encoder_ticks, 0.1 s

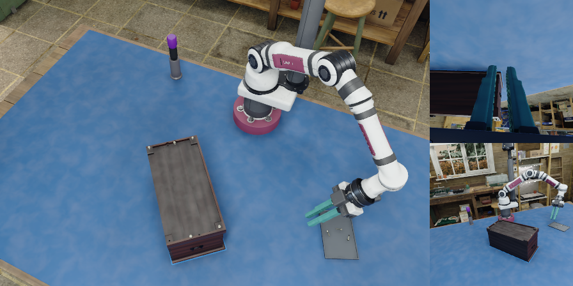R joints -56 52 74 -62 89 103, 363 287 123, 34 -52 -79, 84 54 0, 13. Camera 835 221 1068, -51 -24 -82, -42 91 0
1413,2638,2888,1339,3057,3218,13

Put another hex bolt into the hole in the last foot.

1415,2678,2804,1474,3057,3242,13
